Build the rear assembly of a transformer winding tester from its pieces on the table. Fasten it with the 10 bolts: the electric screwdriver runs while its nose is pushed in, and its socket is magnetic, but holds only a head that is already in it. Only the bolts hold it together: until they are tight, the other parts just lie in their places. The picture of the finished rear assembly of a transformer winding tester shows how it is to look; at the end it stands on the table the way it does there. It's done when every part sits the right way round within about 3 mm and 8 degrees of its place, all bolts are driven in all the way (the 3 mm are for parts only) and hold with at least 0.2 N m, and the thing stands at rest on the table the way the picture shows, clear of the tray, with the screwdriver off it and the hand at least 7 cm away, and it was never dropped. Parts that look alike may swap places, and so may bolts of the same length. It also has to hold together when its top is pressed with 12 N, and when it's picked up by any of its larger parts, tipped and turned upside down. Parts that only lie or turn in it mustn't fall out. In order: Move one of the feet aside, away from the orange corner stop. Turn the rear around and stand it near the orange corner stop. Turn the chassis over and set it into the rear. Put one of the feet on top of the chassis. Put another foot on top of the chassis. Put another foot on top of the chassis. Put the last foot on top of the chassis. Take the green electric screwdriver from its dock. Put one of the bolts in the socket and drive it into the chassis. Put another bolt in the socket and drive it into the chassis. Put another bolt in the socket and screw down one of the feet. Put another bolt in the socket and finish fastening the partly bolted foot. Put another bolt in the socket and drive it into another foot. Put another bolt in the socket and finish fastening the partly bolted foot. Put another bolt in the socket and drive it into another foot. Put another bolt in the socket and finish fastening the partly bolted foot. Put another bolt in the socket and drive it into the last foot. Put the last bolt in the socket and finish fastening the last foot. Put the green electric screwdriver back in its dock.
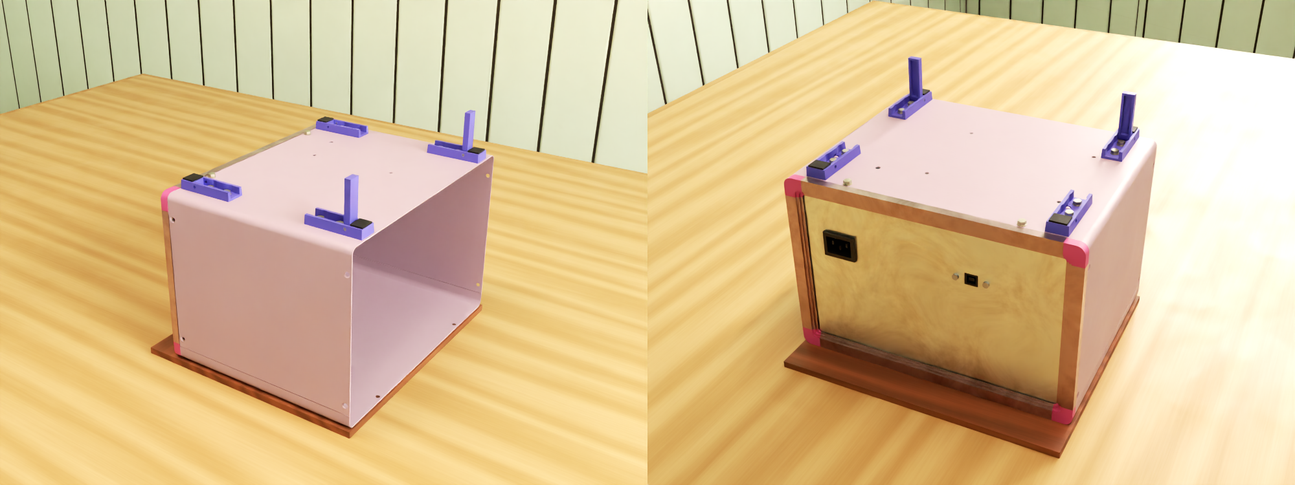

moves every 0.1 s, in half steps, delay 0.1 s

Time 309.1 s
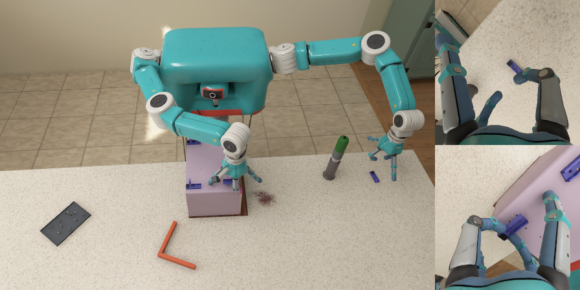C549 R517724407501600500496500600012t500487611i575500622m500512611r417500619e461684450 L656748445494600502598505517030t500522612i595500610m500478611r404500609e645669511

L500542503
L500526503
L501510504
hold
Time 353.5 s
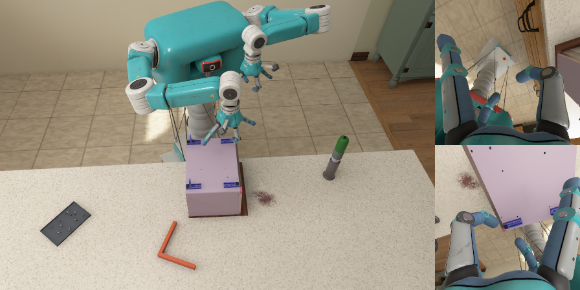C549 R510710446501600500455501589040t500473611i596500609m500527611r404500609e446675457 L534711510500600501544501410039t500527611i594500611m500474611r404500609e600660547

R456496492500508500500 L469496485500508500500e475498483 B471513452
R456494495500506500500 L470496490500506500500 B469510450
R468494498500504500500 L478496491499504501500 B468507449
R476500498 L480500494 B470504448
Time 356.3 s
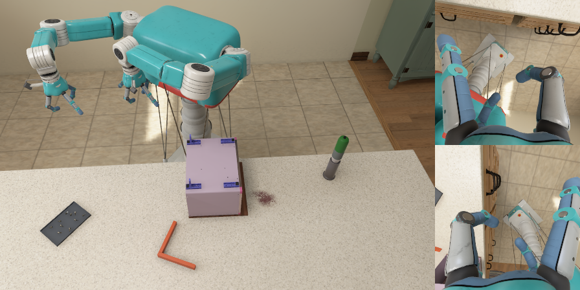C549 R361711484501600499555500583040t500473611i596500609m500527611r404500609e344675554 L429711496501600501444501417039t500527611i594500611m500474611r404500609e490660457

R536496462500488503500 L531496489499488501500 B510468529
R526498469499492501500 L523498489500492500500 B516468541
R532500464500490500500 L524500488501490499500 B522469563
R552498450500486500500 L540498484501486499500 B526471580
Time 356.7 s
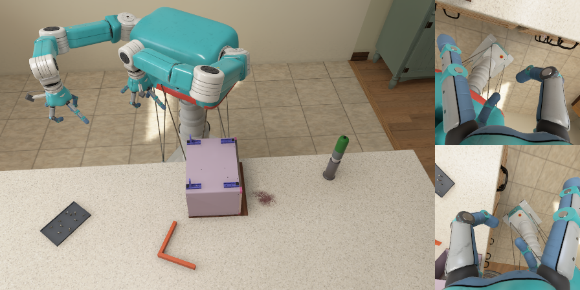C549 R368710472500600499547500589040t500473611i596500609m500527611r404500609e348675538 L434711490500600500452500412039t500527611i594500611m500474611r404500609e497659452

R559496449500486500500e557490453 L547498482500484500500 B530474591
R554496461500488500500 L541496488500488500500 B533477598
R544496474499490501500 L534496492500492500500 B535480601
R536496485499494501500 L527496496500494500500 B537484602
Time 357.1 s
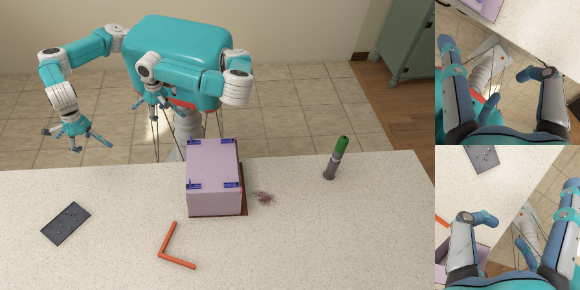C549 R396711434501600500517500599040t500473611i596500609m500527611r404500609e361674501 L453711471500600501482501402039t500527611i594500611m500474611r404500609e519659448

R526496492 L523498500 B537487600
R517498495 L517498497 B535490597
R508496503 L511496500 B534493591
R497496506500504500500 L503496500500504500500 B530496581
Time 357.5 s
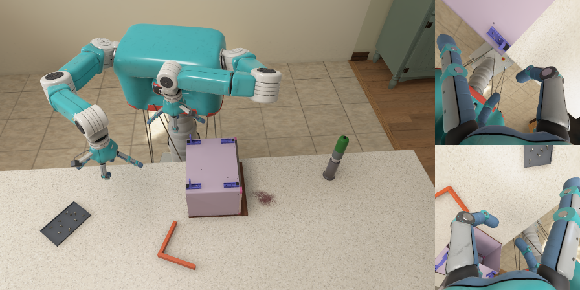C549 R422710409500600500494500600040t500473611i596500609m500527611r404500609e376674466 L470711459500600501505501400039t500527611i594500611m500474611r404500609e540660451

R483498508500506500500 L496498496500508500500 B525498569
R470496515500510500500 L489496497500510500500 B519500548
R446496516499514499500 L473496495499514499500 B512502526
R432496519499518499500 L463496494499516499500
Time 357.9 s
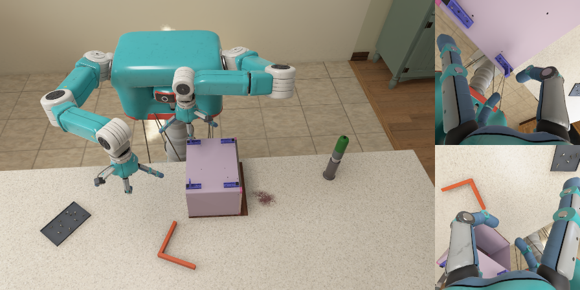C549 R437711398500600500484500599040t500473611i596500609m500527611r404500609e383674444 L479711452500600501515501401039t500527611i594500611m500474611r404500609e552660456

R433494520500516500500 L462496495500516500500
R453496515501512501500e453496509 L473496495500512500500
R474498508 L485498496
R487498504501504499500 L493500498499504501500
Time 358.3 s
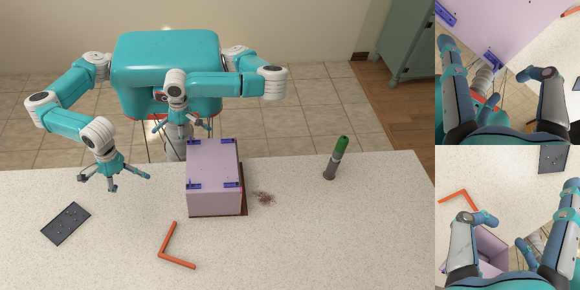C549 R426710399500600499494501600040t500473611i596500609m500527611r404500609e372674442 L473710449501600501505501400039t500527611i594500611m500474611r404500609e546660454

L497502503
R499496501
hold
hold
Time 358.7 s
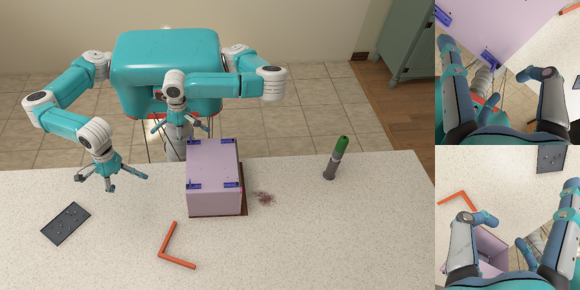C549 R425711400501600500495500600040t500473611i596500609m500527611r404500609e370674443 L472711449500600501504501400039t500527611i594500611m500474611r404500609e545659453

hold
B500500500
hold
R500500503 L500500503
Re499494501 Le500494497
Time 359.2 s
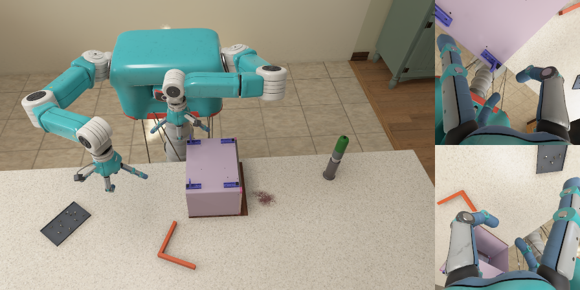C549 R425711400501600500495500600040t500473611i596500609m500527611r404500609e370674443 L472711449500600501504501400039t500527611i594500611m500474611r404500609e545659454

hold
Re497482503 Le500482500
R501500501 L501500501
R500492500e497482503 L500494500e500482497
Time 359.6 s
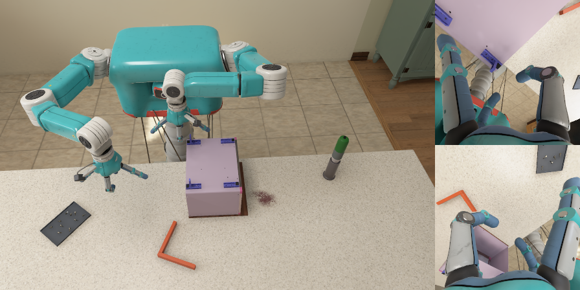C549 R425711400501600500495500600040t500473611i596500609m500527611r404500609e369672443 L472711450500600501504501400039t500527611i594500611m500474611r404500609e545658453

hold
hold
hold
hold
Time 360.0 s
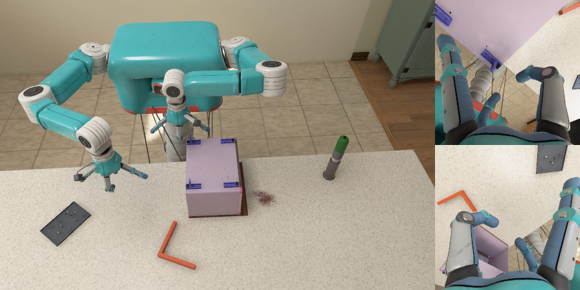C549 R425711400501600500495500600040t500473611i596500609m500527611r404500609e369670443 L472711450500600501504501400039t500527611i594500611m500474611r404500609e545655453

hold
hold
hold
hold
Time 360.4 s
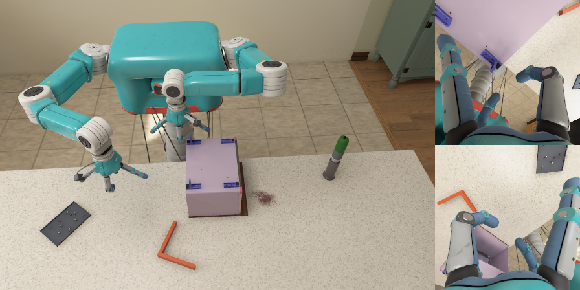C549 R425711400501600500495500600040t500473611i596500609m500527611r404500609e369670443 L472711450500600501504501400039t500527611i594500611m500474611r404500609e545655453

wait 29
Li503500497
Lt500502502i502500498m500497502r501500501
Lt500513510i496500503m500487510r507500506
Lt500526513i487500509m500470514r515500511
Lt500540510i482500511m500460510r520500513
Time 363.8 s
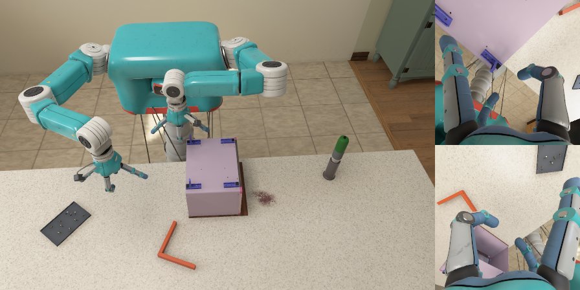C549 R425710400501600500495500600040t500473611i596500609m500527611r404500609e369670443 L472711449500600501504501400053t500533617i590500613m500467617r407500611e545655453

Li485500508m500470504r518500510
Lt500521498i492500503m500480498
Lt500509498i498500500m500491498
Li502500498
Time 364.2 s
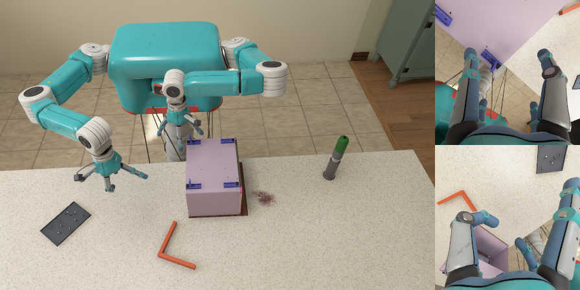C549 R425710400501600500495500600040t500473611i596500609m500527611r404500609e369670443 L472711449500600501504501400126t500570624i570500626m500431624r426500623e545655453

Li503500497
Li504500497
hold
hold
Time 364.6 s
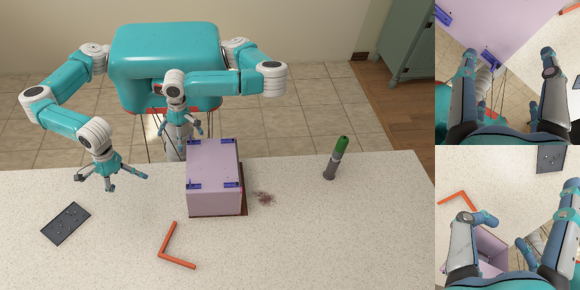C549 R425710400501600500495500600040t500473611i596500609m500527611r404500609e369670443 L472711449500600501504501400126t500573623i570500625m500428623r427500623e545655453

hold
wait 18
R497500503500504500500t500505500m500495500 L501494501500502500500t500495500i495500500m500505500r505500500
R487506501500516500500t500512500m500488500 L503480503500510500500t500490500i492500501m500508501r508500501
R473516501500530500500t500512500 L507464502500522500500t500498500i497500501m500504501r504500501
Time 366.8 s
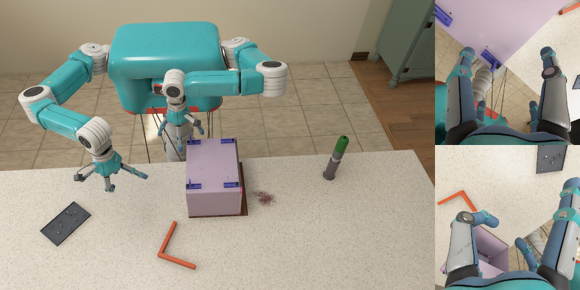C549 R425711400501600500496500600039t500474611i596500609m500526611r404500609e369670443 L472711449500600501503501400126t500572624i571500623m500429623r428500623e545655453

R455528499500544500500t500510500m500488500 L518460502500536500500t500499500i498500501m500503501r503500501
R442538498500552500500t500506500m500495500 L535466502500548500500t500500501i498500500m500502500r502500500
R429546493500556500500t500502500m500495500 L555472499500554500500t500498500i497500500
R422550492500556500500t500499499m500498499 L571476498500556500500
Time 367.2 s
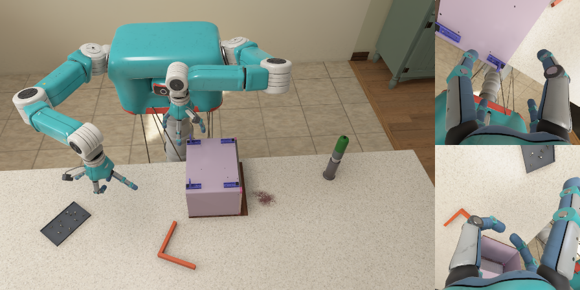C549 R416717399501600500526500597014t500487611i596500609m500514611r404500609e361674445 L477704450500600501479501402120t500567624i566500624m500434624r434500624e549654455

R418556490500554500500t500500499i498500502m500497498r501500501 L583480497500556500500t500499500i499500500m500501500r501500500
R417558492499554501500i496500503m500497499r502500502e449522525 L593482496499554499500t500499500i499500500m500501500r501500500
R414558494499554501500i495500504r503500502 L600486497499550499500t500498500i499500500m500502500r502500500
R411554497500554500500i497500503 L600490500500548500500i498500500
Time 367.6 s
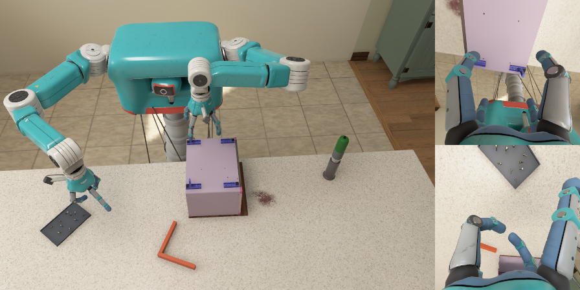C549 R398729397500600500563500578010t500487610i595500610m500511610r405500609e350679450 L494700449500600500441500419116t500566624i564500624m500436624r436500624e565657462

R411552494500554500500i498500502r501500501 L602496504500546500500m500502500r502500500
R415550493500554500500t500501500r503500502 L605502505501544499500t500499500i498500500e577514571
R425546495500554500500t500501501i504500496m500502501r497500497 L606502503501542499500t500499500m500501500r501500500
R435542499499550501500r497500497 L606500500500540500500t500498500i499500500m500501500r501500500
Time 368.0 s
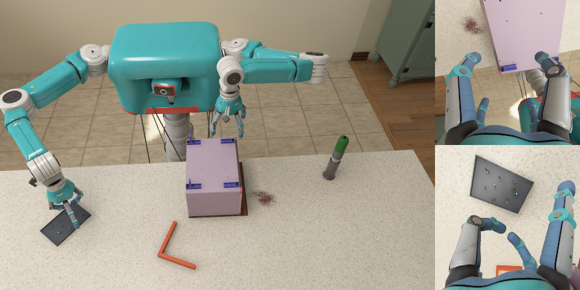C549 R380741395500600500588500547008t500488610i591500613m500509610r407500611e340684456 L517699449500600500418500443112t500564624i562500624m500438624r438500624e583661475

R449532499499544501500 L605496499499540499500i499500500m500502500r502500500
R465522501500536500500 L603496497499540499500i499500500
R477512500500528500500 L602500499500540500500t500499500i498500500m500502500
R484506501500520500500 L603504500500540500500t500499500r501500500
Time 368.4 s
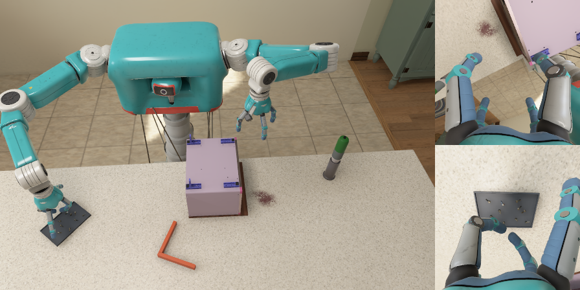C549 R368749395500600499599500515009t500488611i596500609m500511611r404500609e336688459 L539699449501600500405500470108t500562624i561500624m500440624r440500624e594663492

R493498501500510500500 L603504500499540499500t500498500m500502500r502500500
R499496501 L603502497499540499500t500501499i502500499m500498499r498500499
L602502496500540500500
L602504496500542500500
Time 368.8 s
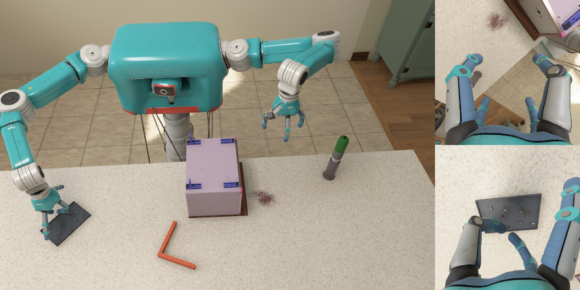C549 R366751395500600500600500506009t500488611i596500608m500511611r404500608e336688459 L562701448500600499400500499105t500560624i560500624m500441624r441500624e600663508

L602500496499544499500
L602498496500544497500m500499500
L602498496501546499500
L600500497500550500500
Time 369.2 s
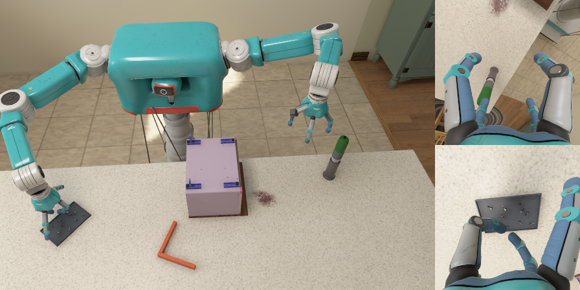C549 R367751395500600500600500506009t500488611i596500608m500511611r404500608e336688459 L584702447500600499405500530110t500562623i562500624m500439623r438500623e601661516

L595502500499552499500
L582502498499550499500
L567502497499544499500
L550500497500536500500e500498492
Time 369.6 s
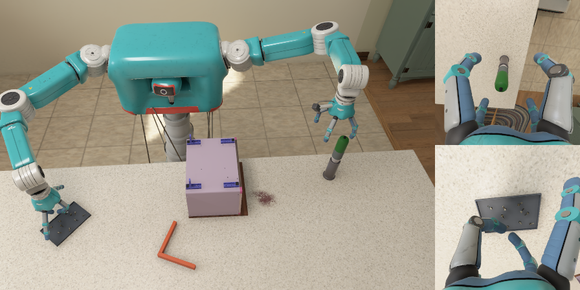C549 R367751395500600500600500506009t500488611i596500608m500511611r404500608e336688459 L605703446500600499422500562110t500562623i562500623m500438623r438500623e601662517

L534496501501528499500
L523494503500522497500
hold
L503496503
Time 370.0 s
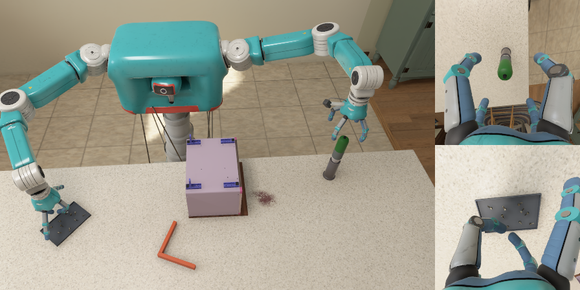C549 R367751395500600500600500506009t500488611i596500608m500511611r404500608e336688459 L613703446500600500438500578110t500562623i562500623m500438623r438500623e601662516

hold
hold
hold
hold
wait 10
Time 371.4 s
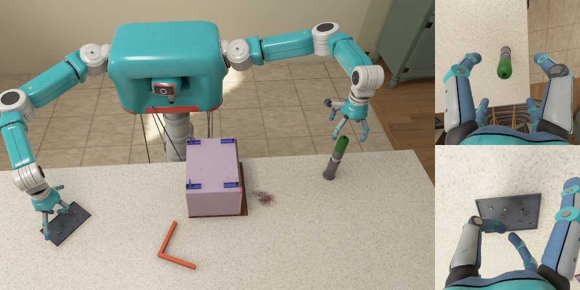C549 R367751395500600500600500506009t500488611i596500608m500511611r404500608e336688459 L613703446501600499438501579110t500562623i562500623m500438623r438500623e601662516

hold
hold
hold
hold
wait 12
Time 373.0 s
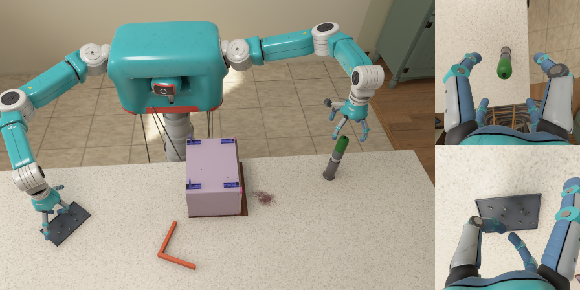C549 R367751395500600500600500506009t500488611i596500608m500511611r404500608e336688459 L613703446501600499438501579110t500562623i562500623m500438623r438500623e601662516

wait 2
L500500500
L503514497
L506534494
L504552493
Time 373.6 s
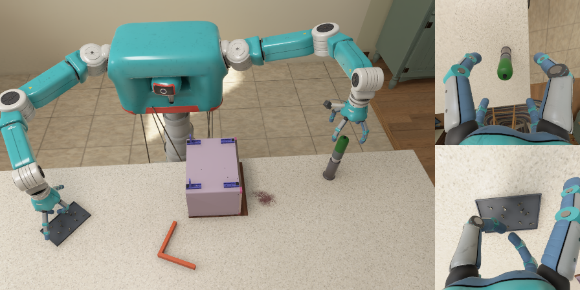C549 R367751395500600500600500506009t500488611i596500608m500511611r404500608e336688459 L614706446501600499438501579110t500562623i562500623m500438623r438500623e601662516

L504562493
L504562496
L504558499t500494500i496500500m500505500r505500500
L500550500t500487500i489500500m500512500r512500500
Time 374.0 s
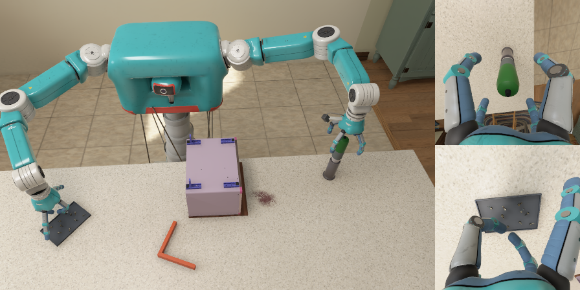C549 R367751395500600500600500506009t500488611i596500608m500511611r404500608e336688459 L615719444501600500438501579110t500562623i561500623m500438623r438500623e602665515

L499542501i489500500m500512500r512500500
L499534501t500492500i489500500m500512500r512500500
L499524501t500496500i489500500m500512500r512500500
L500510503t500497500i489500500m500512500r512500500
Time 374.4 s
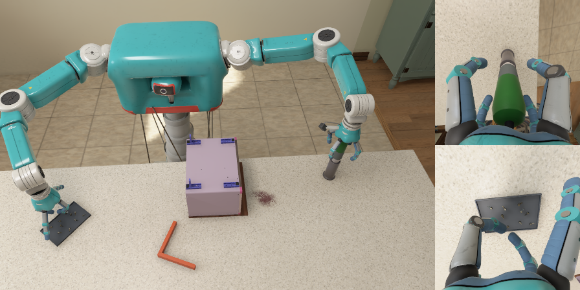C549 R367751395500600500600500506009t500488611i596500608m500511611r404500608e336688459 L615729444501600500438501579084t500549623i550500623m500451623r452500623e602667515

L500500503t500495500i489500500m500510500r510500500
Lt500493500i495500500m500505500r505500500
Lt500498500i495500500m500505500r505500500
Lt500495500i495500500m500505500r505500500
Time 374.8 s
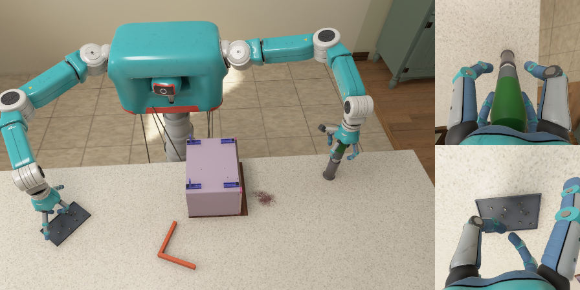C549 R367751395500600500600500506009t500488611i596500608m500511611r404500608e336688459 L615730444501600500438501579068t500543623i539500624m500462623r462500623e602667515

Lt500495500i494500500m500505500r505500500
Li494500500m500505500r505500500
Lt500495500i494500500m500505500r505500500
Lt500495500i494500500m500505500r505500500
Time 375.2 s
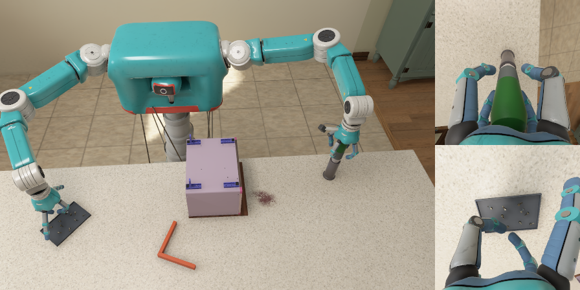C549 R367751395500600500600500506009t500488611i596500608m500511611r404500608e336688459 L615730444501600499438501579058t500538623i533500624m500467623r467500623e602667515

Lt500495500i494500500m500505500r505500500
Lt500495500i494500500m500505500r505500500
Lt500495500i494500500m500505500r505500500
Lt500495500i494500500m500505500r505500500
